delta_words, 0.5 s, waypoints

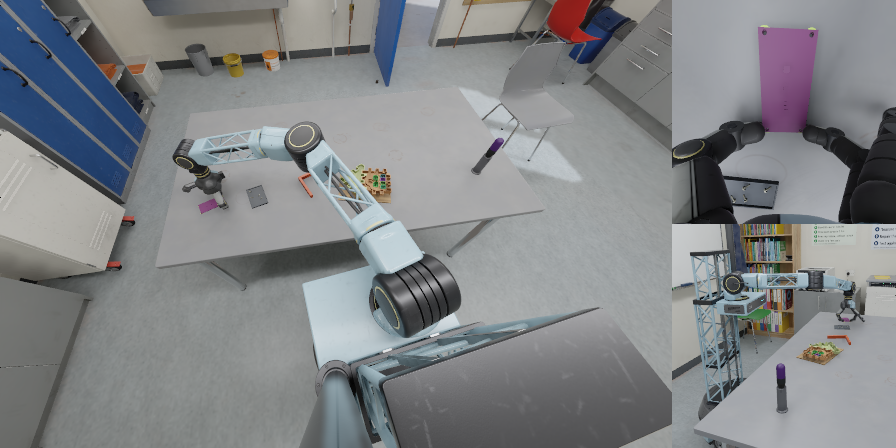R -530 873 615, 0 100 0, -50 0 86, 46, tips 0 -36 158, 30 124 157, 0 34 160, -30 125 156. Base. Camera 880, 0 88 48, 100 0 0

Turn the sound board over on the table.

R up 8 near 1 close 15t500504499i500490508m500492498r500490509 B500500500
